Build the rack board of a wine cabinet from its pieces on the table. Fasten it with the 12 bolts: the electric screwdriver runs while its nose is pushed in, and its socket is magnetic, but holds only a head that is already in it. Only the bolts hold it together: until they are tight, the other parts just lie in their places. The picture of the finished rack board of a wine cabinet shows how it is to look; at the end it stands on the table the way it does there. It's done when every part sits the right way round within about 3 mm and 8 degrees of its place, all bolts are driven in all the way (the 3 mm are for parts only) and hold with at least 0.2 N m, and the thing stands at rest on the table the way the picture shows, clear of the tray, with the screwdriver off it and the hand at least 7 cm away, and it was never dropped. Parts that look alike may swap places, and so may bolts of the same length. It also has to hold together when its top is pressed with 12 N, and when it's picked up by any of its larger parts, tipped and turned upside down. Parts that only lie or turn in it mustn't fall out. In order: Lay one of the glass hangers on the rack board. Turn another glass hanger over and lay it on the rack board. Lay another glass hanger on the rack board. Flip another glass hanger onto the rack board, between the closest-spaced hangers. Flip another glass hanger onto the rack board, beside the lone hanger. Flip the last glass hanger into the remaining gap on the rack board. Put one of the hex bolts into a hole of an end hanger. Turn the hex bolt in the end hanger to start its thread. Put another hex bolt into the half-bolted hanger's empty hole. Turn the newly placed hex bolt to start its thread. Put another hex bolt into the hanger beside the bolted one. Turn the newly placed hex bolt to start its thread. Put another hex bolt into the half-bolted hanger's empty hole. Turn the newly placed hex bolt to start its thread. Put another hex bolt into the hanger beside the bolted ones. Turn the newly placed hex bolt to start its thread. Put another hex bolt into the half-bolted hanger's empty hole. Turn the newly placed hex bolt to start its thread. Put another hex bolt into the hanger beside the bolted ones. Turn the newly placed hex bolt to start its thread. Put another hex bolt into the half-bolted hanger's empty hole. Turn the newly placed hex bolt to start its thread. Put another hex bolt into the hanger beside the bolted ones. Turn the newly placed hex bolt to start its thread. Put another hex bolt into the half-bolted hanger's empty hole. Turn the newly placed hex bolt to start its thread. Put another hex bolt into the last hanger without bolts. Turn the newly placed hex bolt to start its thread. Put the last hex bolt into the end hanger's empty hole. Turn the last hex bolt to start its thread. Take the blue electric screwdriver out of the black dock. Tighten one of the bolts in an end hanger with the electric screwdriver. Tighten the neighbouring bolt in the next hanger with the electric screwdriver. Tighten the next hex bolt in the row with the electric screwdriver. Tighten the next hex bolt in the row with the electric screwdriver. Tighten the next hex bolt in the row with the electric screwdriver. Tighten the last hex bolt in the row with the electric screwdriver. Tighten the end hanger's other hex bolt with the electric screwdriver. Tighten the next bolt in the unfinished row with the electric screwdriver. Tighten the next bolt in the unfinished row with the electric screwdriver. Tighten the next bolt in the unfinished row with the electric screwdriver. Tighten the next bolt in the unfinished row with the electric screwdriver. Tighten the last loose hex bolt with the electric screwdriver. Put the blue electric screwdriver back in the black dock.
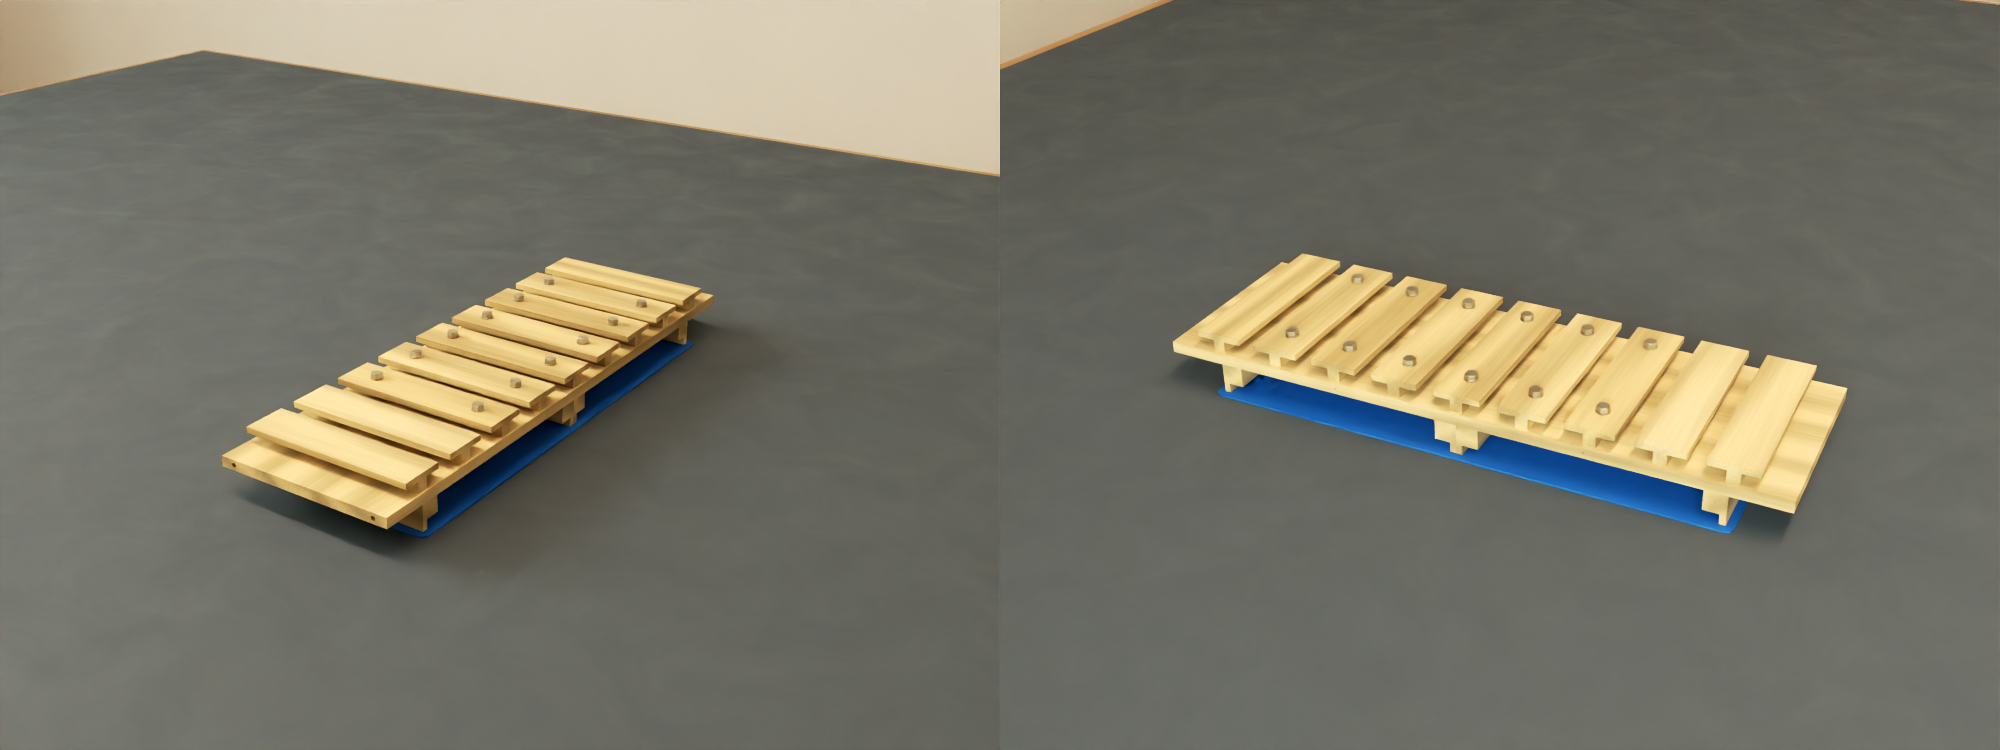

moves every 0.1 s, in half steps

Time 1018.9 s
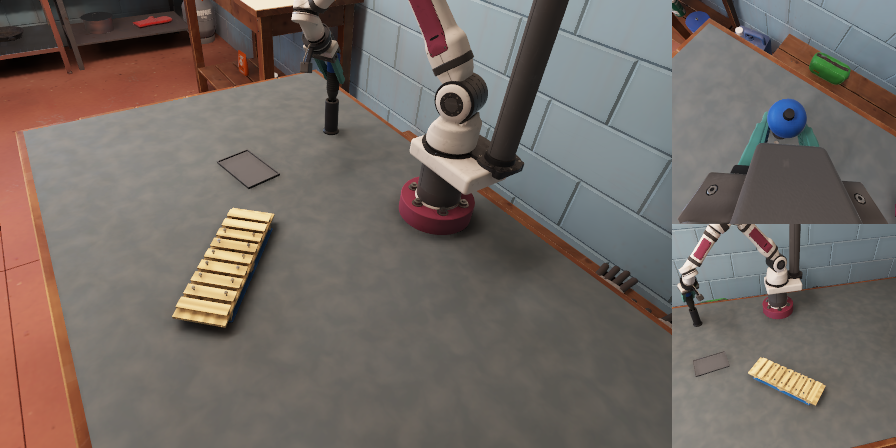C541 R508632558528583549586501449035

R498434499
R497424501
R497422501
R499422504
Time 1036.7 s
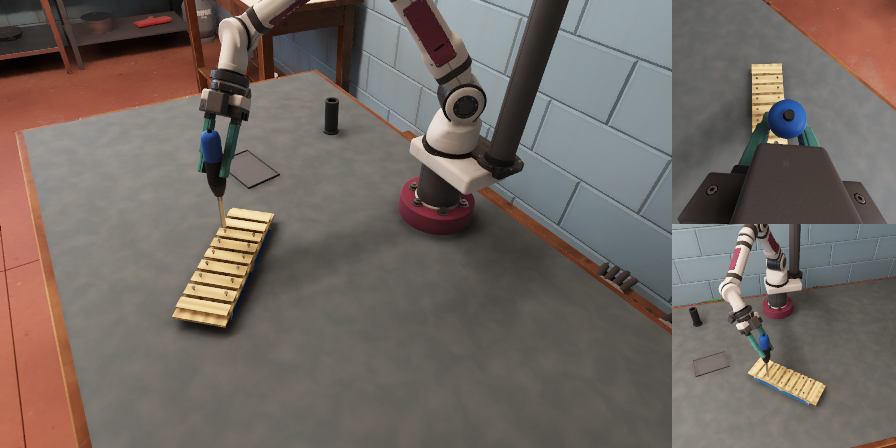C541 R448625430482582446406501533035

hold
hold
hold
R500498500
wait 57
R500500500
R501504498
R501508498
R501508498
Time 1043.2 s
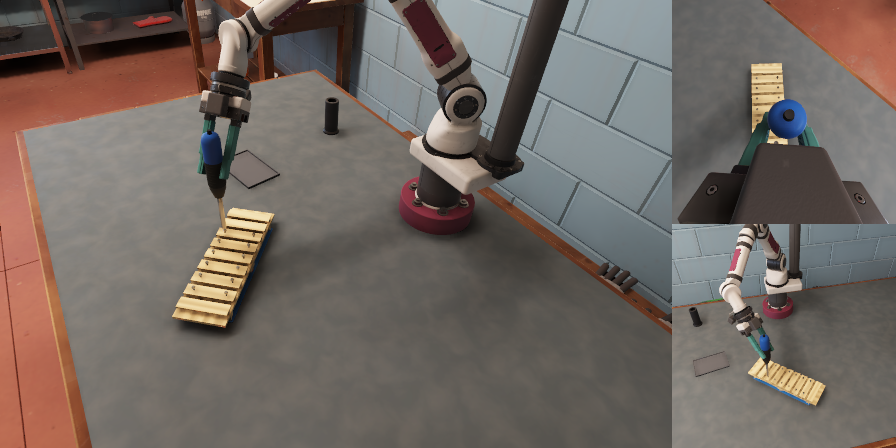C541 R448626430482582446406501533035

R502506501
R502504501
hold
R500502500
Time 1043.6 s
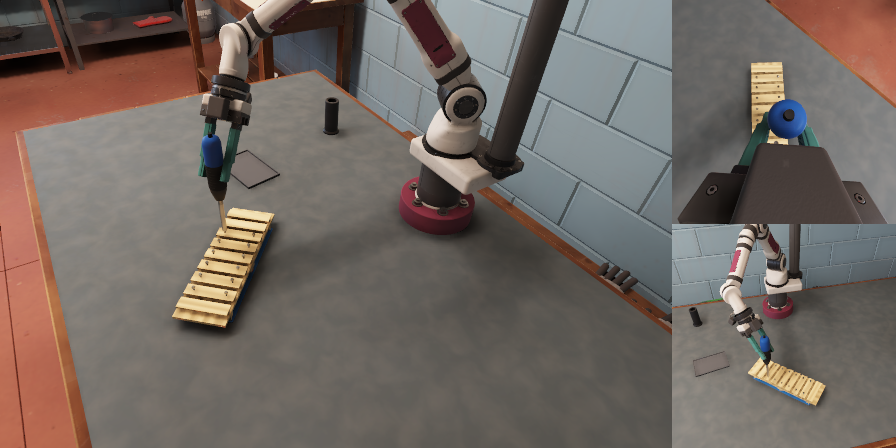C541 R448628430482582446406501533035

R500502500
R500502500
R500500500
hold
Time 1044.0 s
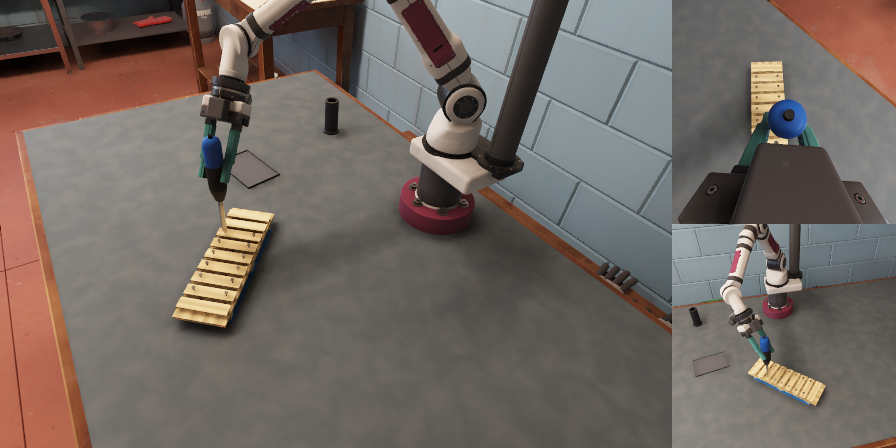C541 R448628430482583447406501533035

R500502500
hold
R500504500
hold
R500506500
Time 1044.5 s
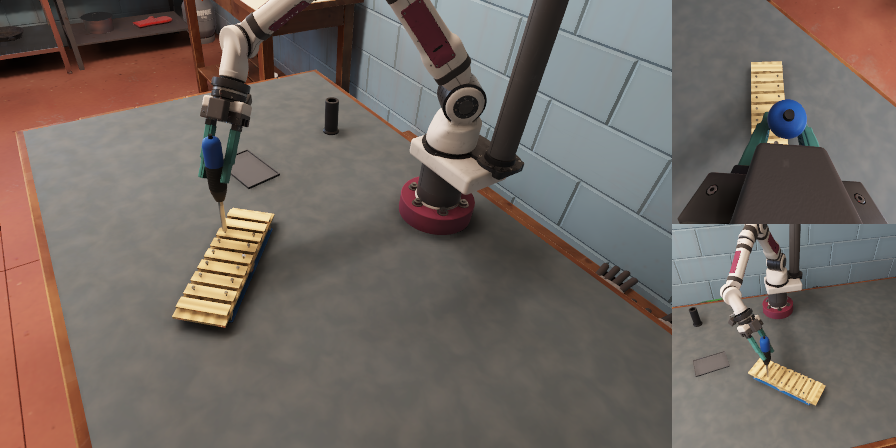C541 R448628430482582446406501533035

hold
hold
R500506500
hold
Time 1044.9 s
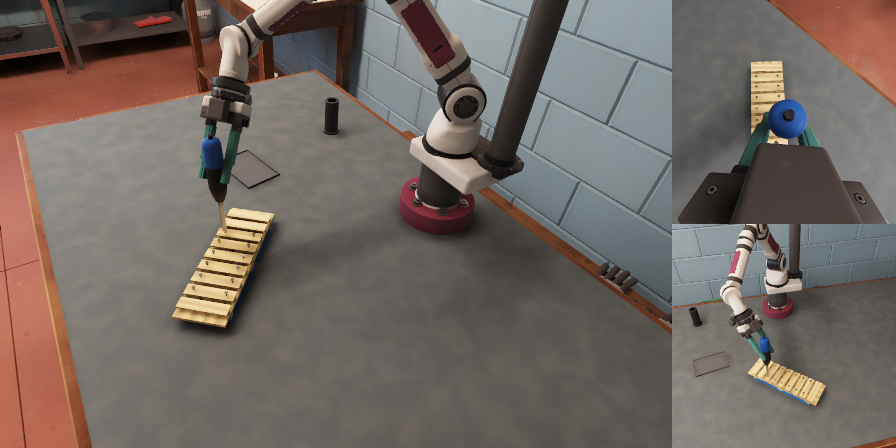C541 R448629430482582446406501533035

hold
hold
hold
hold
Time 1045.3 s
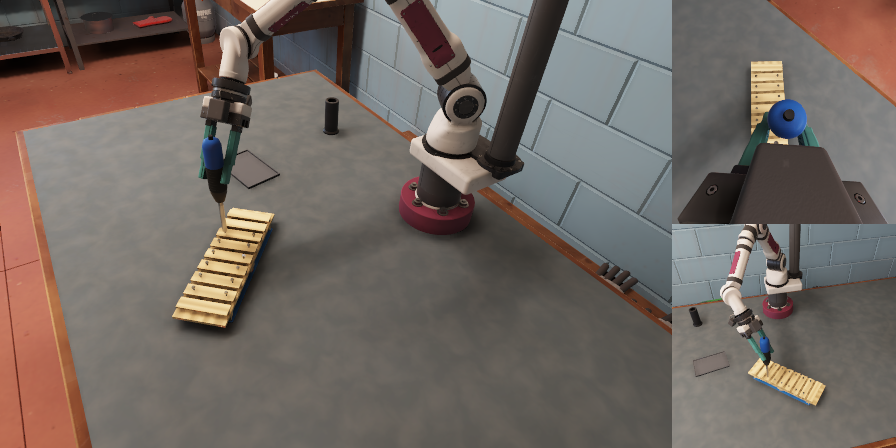C541 R448629430482582446406501533035

R501506498
hold
hold
hold
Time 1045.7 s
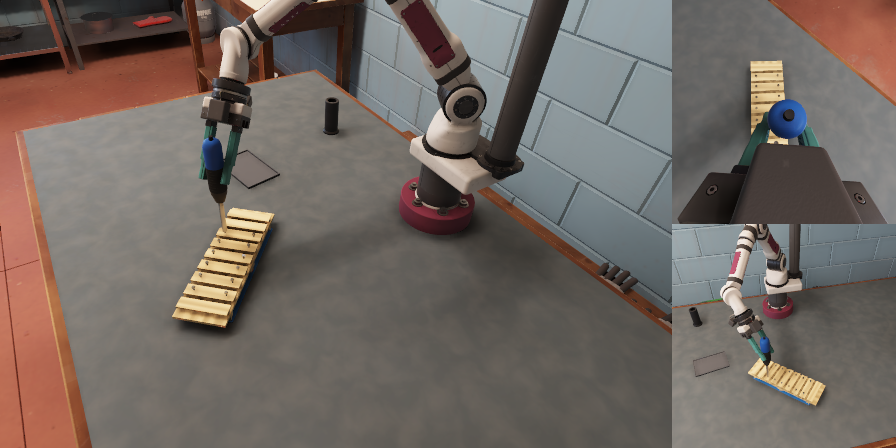C541 R448629430482582446406501533035

hold
R500506500
hold
hold
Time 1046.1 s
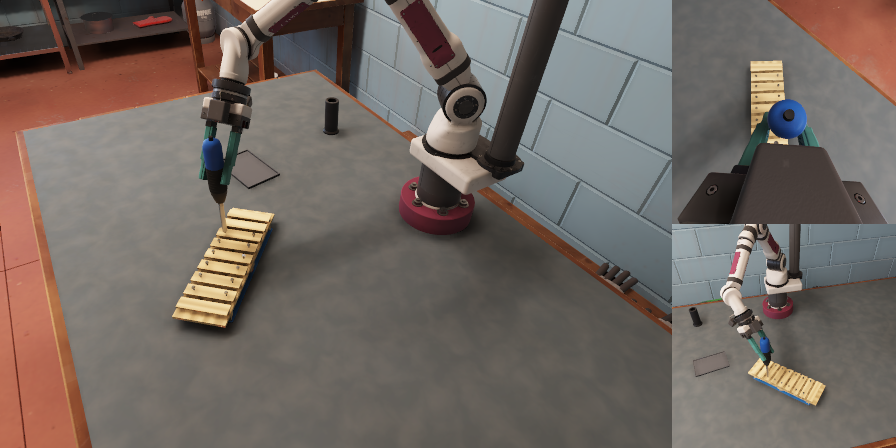C541 R448629430482582446406501533035

hold
hold
R500506500
hold
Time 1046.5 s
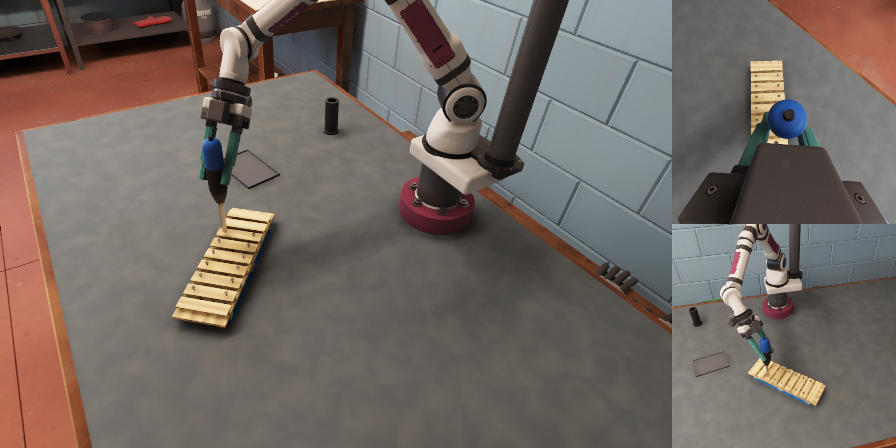C541 R448629430482582446406501533035

hold
hold
R501506498
hold
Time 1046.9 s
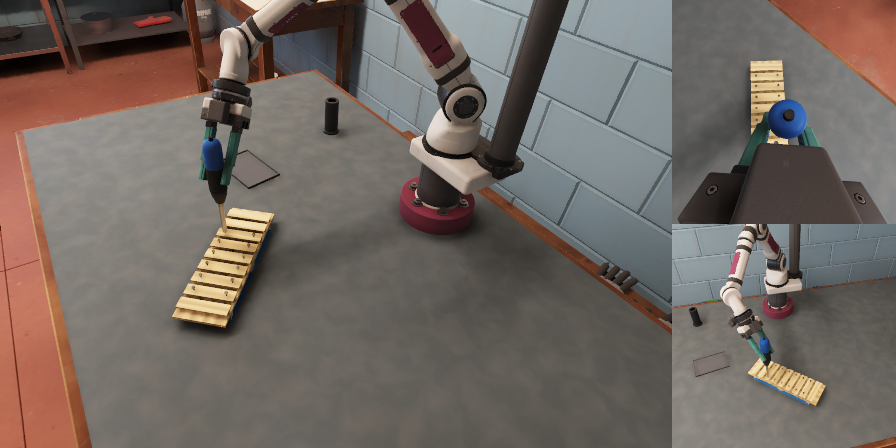C541 R448630430482582446406501533035

hold
R500506500
hold
hold
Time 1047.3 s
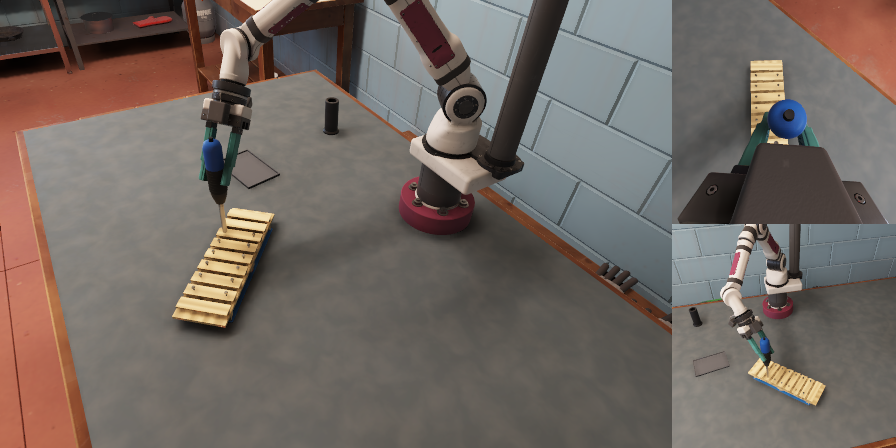C541 R448630430482582446406501533035

hold
hold
R501506498
hold
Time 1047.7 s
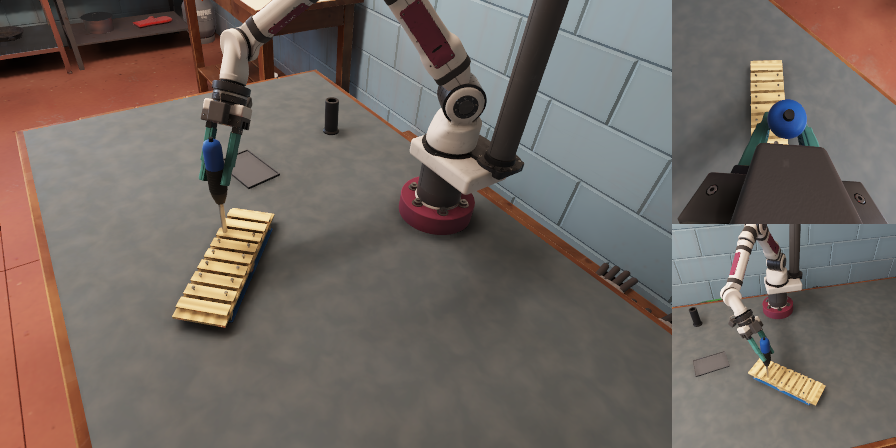C541 R448630430482582446406501533035

R500506500
hold
hold
hold
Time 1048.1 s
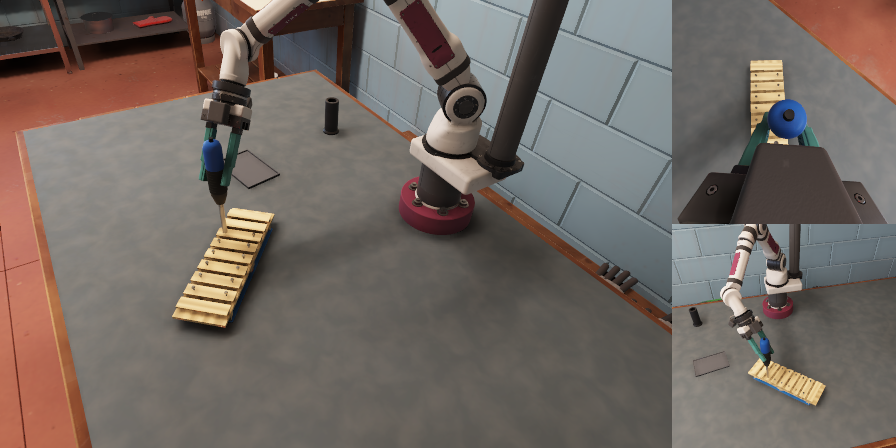C541 R448630430482582446406501533035

hold
hold
hold
hold
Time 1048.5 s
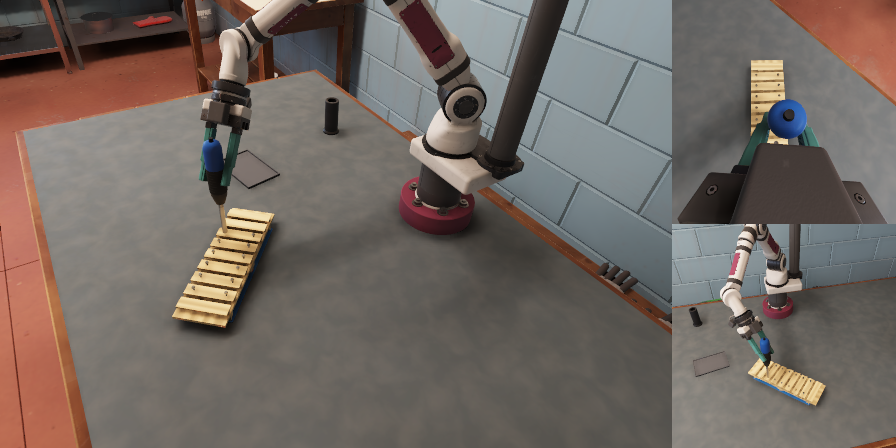C541 R448630430482582446405501532035

hold
hold
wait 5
R501500498
R501496498500498500500
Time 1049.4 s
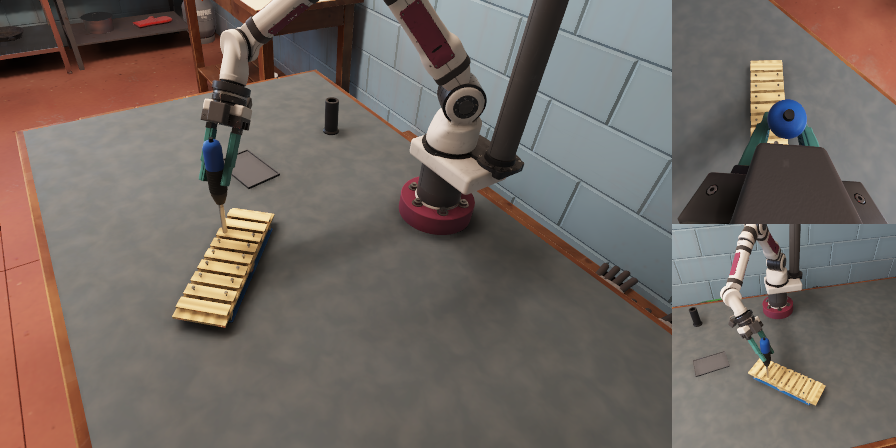C541 R448630430482582446406501533035

R501498498500490500500
R500498500498486499500
R500496500
R500494500
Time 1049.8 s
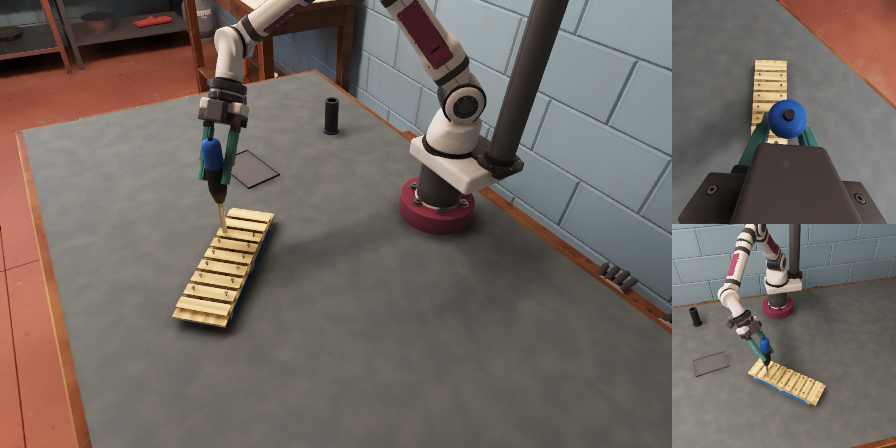C541 R448629430486582445404501526035

R501492498500500500500
R500490500
hold
hold
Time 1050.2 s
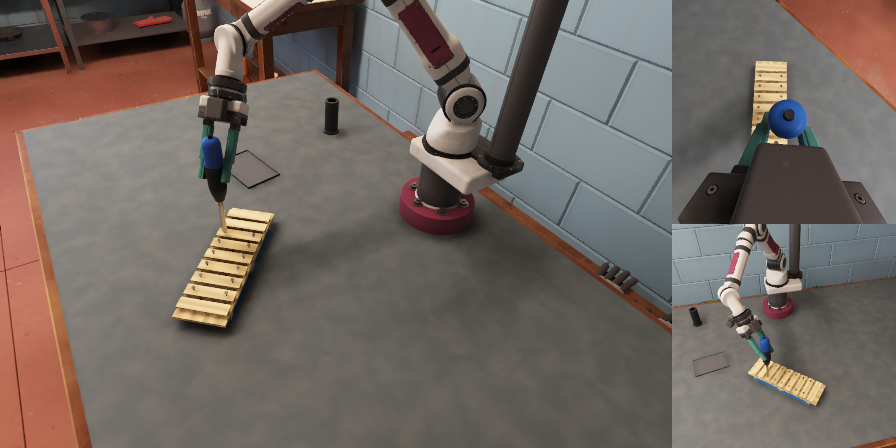C541 R448628430486582445404501526035

hold
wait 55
R500492500
R500486500
R498482489500502500500
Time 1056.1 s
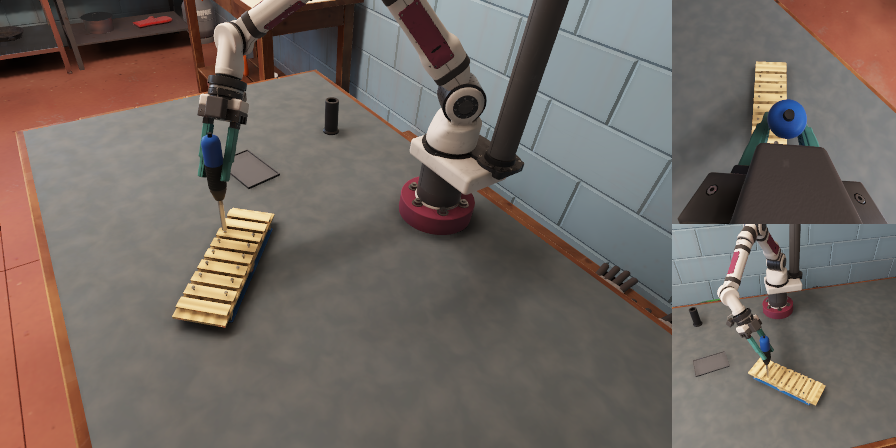C541 R448627430486582445404501526035

R496482477500506500500
R493486469500508500500
R491492467500508500500
R494498472
